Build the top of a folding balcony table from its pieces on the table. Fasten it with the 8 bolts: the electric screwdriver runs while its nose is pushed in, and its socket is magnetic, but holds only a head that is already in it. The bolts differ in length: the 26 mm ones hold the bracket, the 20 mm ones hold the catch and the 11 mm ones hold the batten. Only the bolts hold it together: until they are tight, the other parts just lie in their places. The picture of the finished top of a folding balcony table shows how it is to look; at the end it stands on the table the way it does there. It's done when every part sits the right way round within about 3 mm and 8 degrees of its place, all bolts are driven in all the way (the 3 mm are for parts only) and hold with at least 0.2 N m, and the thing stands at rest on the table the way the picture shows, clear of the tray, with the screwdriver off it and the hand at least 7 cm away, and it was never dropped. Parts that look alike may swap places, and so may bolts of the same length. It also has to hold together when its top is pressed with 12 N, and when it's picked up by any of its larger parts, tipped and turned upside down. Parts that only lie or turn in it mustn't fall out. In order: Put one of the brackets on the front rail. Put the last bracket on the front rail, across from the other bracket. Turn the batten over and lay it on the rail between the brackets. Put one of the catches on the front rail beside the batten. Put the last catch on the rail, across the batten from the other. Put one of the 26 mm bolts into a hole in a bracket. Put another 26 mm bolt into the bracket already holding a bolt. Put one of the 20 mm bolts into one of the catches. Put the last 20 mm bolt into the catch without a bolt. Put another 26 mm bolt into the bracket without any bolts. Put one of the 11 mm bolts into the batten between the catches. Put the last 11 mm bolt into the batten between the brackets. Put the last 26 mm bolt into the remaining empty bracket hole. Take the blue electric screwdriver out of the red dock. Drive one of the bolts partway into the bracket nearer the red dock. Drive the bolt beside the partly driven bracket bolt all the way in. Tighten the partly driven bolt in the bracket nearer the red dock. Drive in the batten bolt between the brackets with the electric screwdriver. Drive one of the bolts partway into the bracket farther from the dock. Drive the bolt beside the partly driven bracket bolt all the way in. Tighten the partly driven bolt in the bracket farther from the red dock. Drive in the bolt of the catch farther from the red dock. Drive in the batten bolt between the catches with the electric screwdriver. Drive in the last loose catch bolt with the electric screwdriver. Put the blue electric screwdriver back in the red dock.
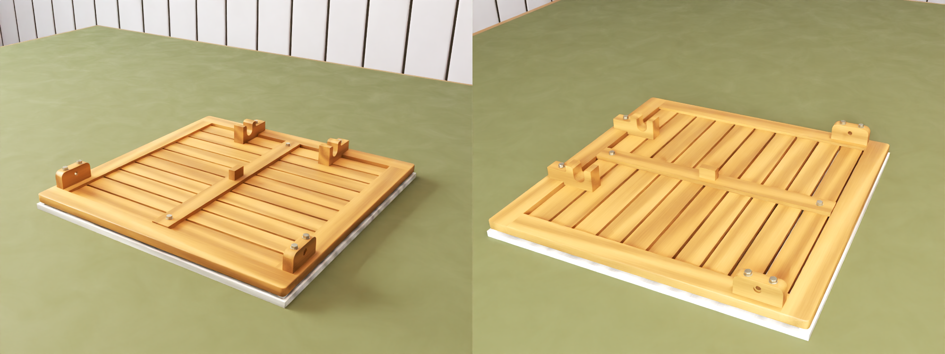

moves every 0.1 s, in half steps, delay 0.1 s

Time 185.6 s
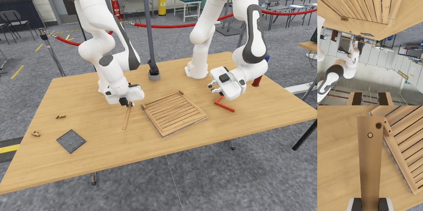C541 R451644421524597506597476496020e406512492 L555622423406527479529528408019e594521515

R572472493495466448500 L411478477531492529500
R573470491493468446500 L411478477531494529500
R571470491488468445500 L413478475531496529500
R572468493486470441500 L415482476527496525500e507522469
R574468495482472440500 L422488480520498520500
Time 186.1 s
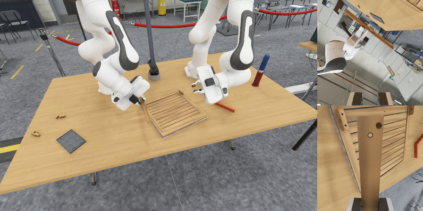C541 R470637420562577515572437527020e410513489 L532616417403508478522561424019e594525508

R571468491480476440500 L428490481513498513500
R567468491478478440500 L436494482
R565468491478482440500 L452498487500500502500
R565468491476486440500 L469502493
R567468491474490442500e545530463 L486502497
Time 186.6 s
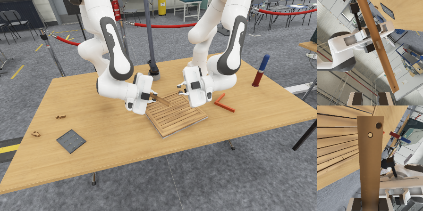C541 R489628418589539522523418553020e417518481 L514614412402500478516571431019e593529502

R565468491474494442500
R550478495481496456500
R528490497489500471500
R512496499496500484500 L500500500
hold
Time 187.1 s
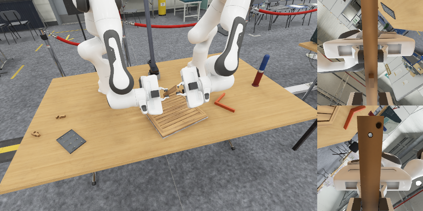C541 R504621416597503523486429569020e426524473 L512614412402500478516571431019e593529501

R500502500
hold
hold
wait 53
L498500500502498500500
L492502499
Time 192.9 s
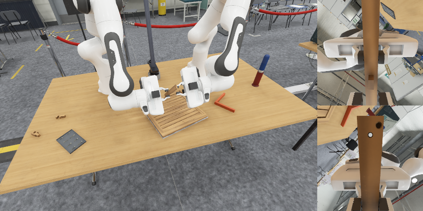C541 R504621416597501523484429569020e427525472 L512614412402500478516571431019e593529501

L484502498502496498500
L478504496502494498500
L478504496502494498500
L481504496
L486502497500498498500
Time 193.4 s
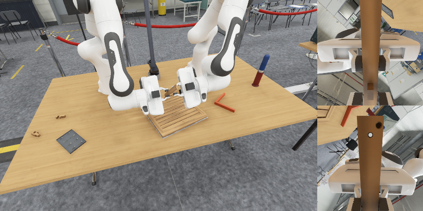C541 R504621416597501523484429569020e427525472 L508615411403502474519572433019e591529500

L492500499
L496500498
hold
hold
hold
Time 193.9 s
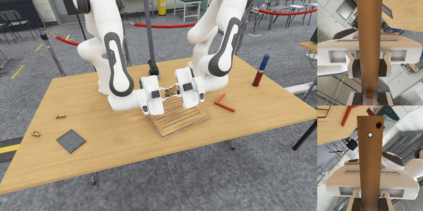C541 R504621416597501523484429569020e427525472 L506615411404502473520571433019e590530500

L502500500500500500481
hold
L500500500
hold
hold
hold
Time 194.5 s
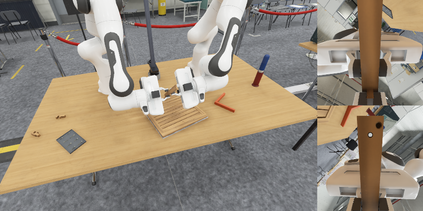C541 R504621416597501524484429569020e427525472 L506615411404502474520571433007e590530500

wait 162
R500500500498500500515
hold
hold
hold
R498500500
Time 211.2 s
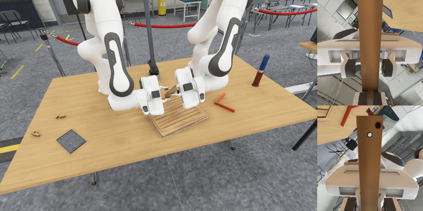C541 R504621416597501524484430569035e427525472 L506616411404502473520571433007e590530500

R492500499
R481500496
R465500493500502502500
R449502495501504506500
R428508501501510512500
R414516505502514520532
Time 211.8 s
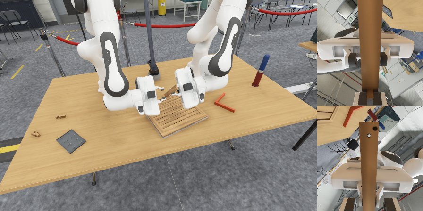C541 R497621416597503522486429569035e424524473 L506615411404502473520571433007e590530500

R406522509502516524500
R405524512505516526500
R399526512505518526500
R395524511503518528500 L500502502502498500500
R397524512503518528500 L501508506506496495500
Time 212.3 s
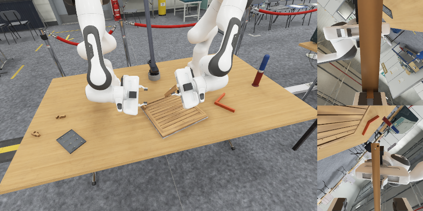C541 R473627418597521508511427567066e411516480 L506615411404502473520571433007e590530500

R401524512503518528500 L501516510511492489500
R397524512503518528500 L500528516522486478500
R393522511503518528500 L498540524531478467500
R389522511503520528500 L497548532538472458500
R391524511505520530500 L502554536542470454500
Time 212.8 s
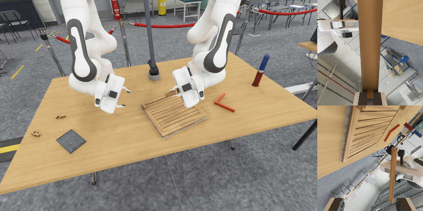C541 R446633421590544492539432562067e396511492 L506621414408520465537576447007e584525504

R397524512505518528500 L506554536544470453500
R403522512503518528500e458500542 L505552534542472456500
R399522512503518528500 L503552534542472456500
R399522512505518528500 L501552534540474458500e492524463
R421518510504514522500 L503540526529480467500
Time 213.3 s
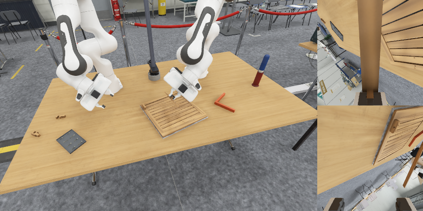C541 R418638424574564479564442551067e384511504 L507635423436566461574566490007e573522507

R448512505502510516500 L501526514518486478500
R464508504501508512500 L499518510513490485500
R466508503501506510500 L499516510511490485500
R464506502501506508500 L501514508511490485500
R462508504501506510500 L501516514513490485500
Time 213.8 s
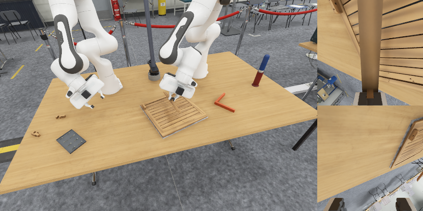C541 R404641426563574474576451543067e382511508 L508643428456584469586549512007e567523505

R454508505501508512500 L502518516516488482500
R446510507501510514500 L502522518518486478500
R440512506501512514500 L502524520520486476500
R433514509504512518500 L504528524522484476500
R413516513504516522500 L505536530529480471500
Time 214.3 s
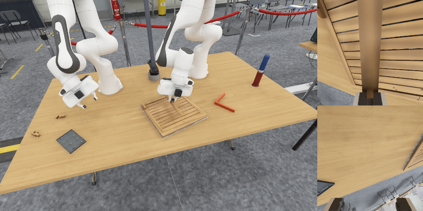C541 R391643428552580470583459537067e381511510 L508648432474594479591531529007e553521512

R401520514503518526500 L505546530531480467500
R397522514503518526500 L506552523523484472500
R399522512503518526500 L506554516516488482500
R397522510503520528500 L503552508
R395522511505520528500 L500544504
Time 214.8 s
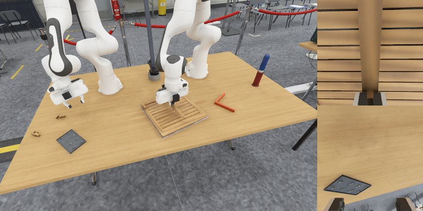C541 R366648431530589466595477522067e382511506 L509660438499600499588502547007e542526511

R397520512505520528500 L502532502
R403524512502518524500 L502518500
R413536513502514520500 L502508498
R427548509501510514500
R446552505501506508500
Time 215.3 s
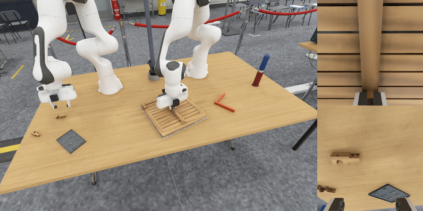C541 R341655435505594466600497507067e387514485 L510667438499600500588501547007e539530507

R462550504
R474538505
R484524504
R494510501
hold
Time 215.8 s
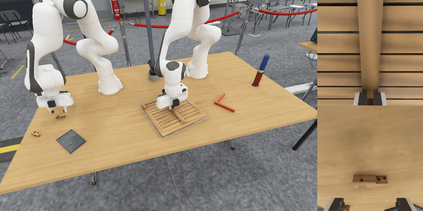C541 R331666436501594467600500504067e390523464 L510667438499600500588501547007e539530507

hold
hold
hold
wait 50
L500502500500500498500
L500504502
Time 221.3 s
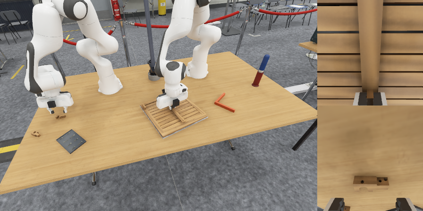C541 R331666436501594467600500504067e390523464 L510667438499600500588501547007e539530507

L500506502
L500508500
L500508500
L500506500
L500504500
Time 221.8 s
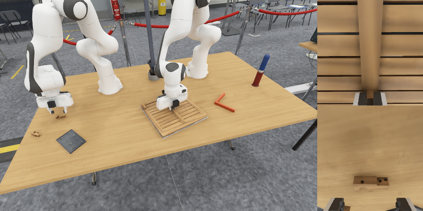C541 R331666436501594467600500504067e390523464 L510669439500600500588500547007e538531506

L500506500
L500504500500500498500
hold
hold
hold
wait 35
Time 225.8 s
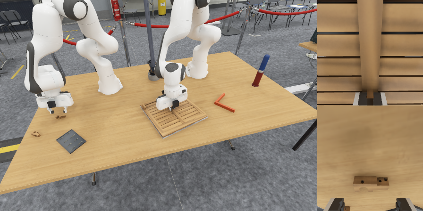C541 R331666436501594467600500504067e390523464 L510670438501600500588500547007e537531506

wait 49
L500504500500500500514
L500504502500500500512
hold
hold
hold
R500504500 L500496498
R500508502 L500490500
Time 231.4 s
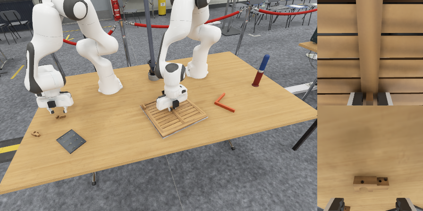C541 R331666436501594467600500504067e390523464 L510670439501600500588500547019e537531506

R500516500 L500480500
R502522500500502500500e511522469 L500470500
R504526498 L502462500
R504524500500502500500 L500460500
R502518500 L500464500
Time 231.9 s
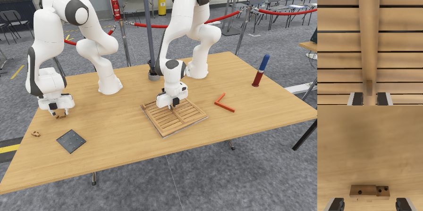C541 R332671436501594467600500503067e392528458 L510664439501600499588500547019e540528509

R500512500 L500474498
R500506500 L500486500
L498494500
hold
hold
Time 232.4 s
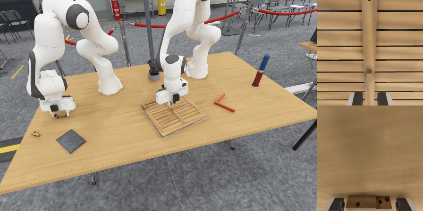C541 R332674436501594467600500503067e392530455 L510658439501600499588500547019e542525512

R500500500500500500460
R500500500500500500460
R500500500500500500460
R500500500500500500460
R500500500500500500490
R500500500500500500490
R500500500500500500490
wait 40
R500498500 L502496498498502502508
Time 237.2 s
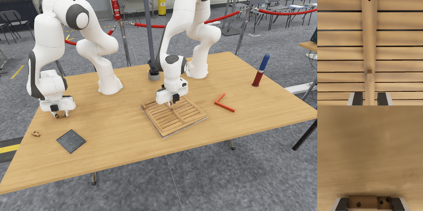C541 R332674436501594467600500503053e392530455 L510658439501600500588500547019e542525512

R500490500 L503486492495504511500
R504480500 L506474481492508521500
R514468499 L511460471487512533500
R526462495 L515450464482516542500
R534460495 L519448464480516542500
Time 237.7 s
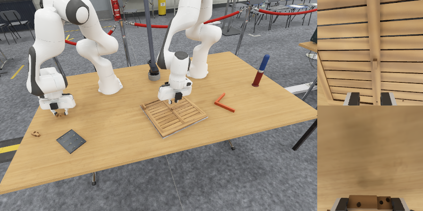C541 R334669436501594466600500503053e392526459 L511652434483598493590519540027e548522512

R542462494 L517448464482516540500
R548464493 L515448464484516540500
R558458492 L514442460482518544500
R571450491 L518436456479520550500
R585448483502494500500 L516436454479520550500
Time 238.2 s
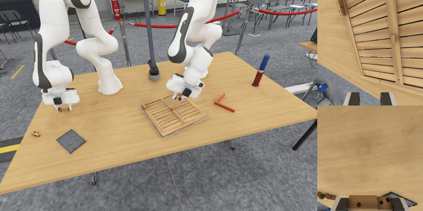C541 R346658434500594466600501502053e392516477 L515638425445582482580557519027e561519514

R592458477504486500500 L510444457481520548500
R596472470506476497500 L493470467485516536500
R599482466508466495500 L475500474492508521500
R601486462506458495500 L463518488
R599488464503454494500 L469520493
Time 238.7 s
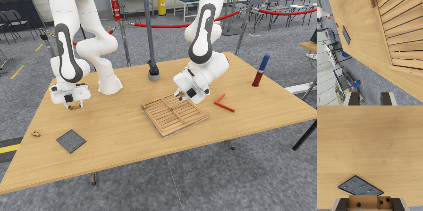C541 R370650427508595471598498521053e389511495 L513630416421559482560580501027e567520510

R595488466503456492500 L481512496
R592490471503458492500
R593488469501458492500
R598490470501456490500
R601492470499454488500
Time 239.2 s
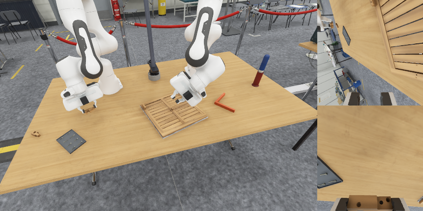C541 R395647418523595480582492557053e392511496 L510632415421559482560580501027e566522507

R604494476499454486500
R606492477496454484500 L500500500500500502500
R606492479494456484500
R605492481492456485500
R603492488492458485500
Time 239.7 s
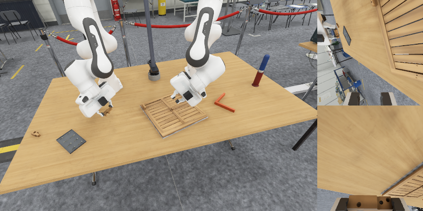C541 R423645412540591490551487585053e399512491 L510632415421558482559581501027e566522507

R603490490492458483500
R607488489490458481500
R608488491488458479500
R608488495486460477500
R606488499486462477500
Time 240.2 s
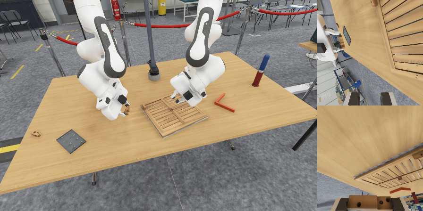C541 R450643409554584501514490599053e407514486 L510632415421558482559581501027e566522507

R605490502484464478500
R605490504482464478500
R607490507481464476500
R607490509481466476500
R603492510481470476500
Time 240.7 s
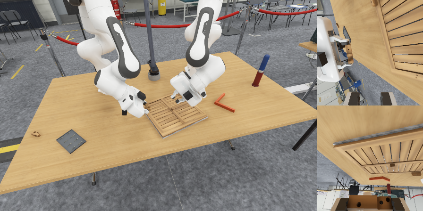C541 R478640411568573510479506598053e415517481 L510632415421558482559581501027e566522507

R601492510481470476500
R600492510481472474500
R583494510484476478500
R561496506486484483500e527514491
R534496499491492489500
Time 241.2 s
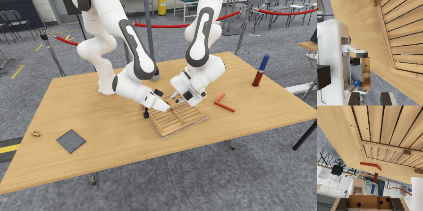C541 R502638414577561518459526587053e424522477 L510632415421558482559581501027e566522507

hold
R502498498500500498500
R500500500
hold
hold
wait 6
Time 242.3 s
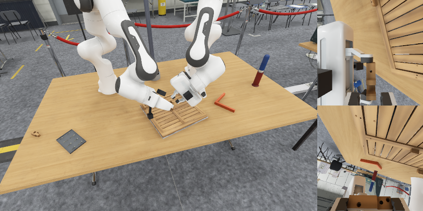C541 R505638414579559518458530586053e426523476 L510632415421558482559581501027e566522507

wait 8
L500502500
L498504500
L494508499
L486510499
L482512500
L480514500
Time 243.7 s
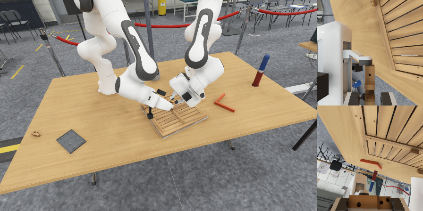C541 R505638414579559518458530586053e426523476 L508634415421558482559581501027e566523505

L484514500
L488510499
L492504497
L494504499
hold
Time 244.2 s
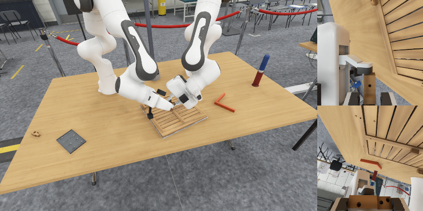C541 R505638414579559518458530586053e426523476 L505636415421558482559581501027e565525503

hold
L502500498500498500473
hold
L500500500500500500500
hold
hold
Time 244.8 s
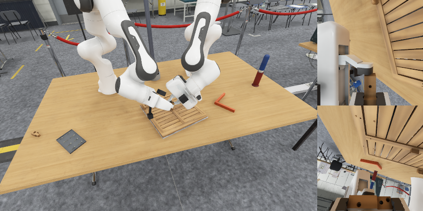C541 R505638414579559518458530586053e426523476 L505637414421558481559581502014e565525503

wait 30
R500500500500500500515
hold
hold
hold
R498498498
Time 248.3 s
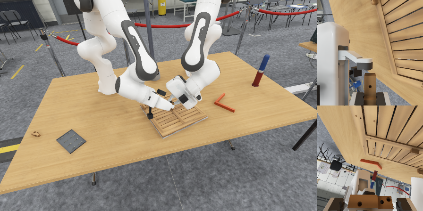C541 R505638414579559518458530586068e426523476 L505637415421558481559581502014e565525503

R492494497
R480488496
R461482492500498502500
R441482490498496504500 L500500500498502498500
R419494492499494506500 L502502498491508493500
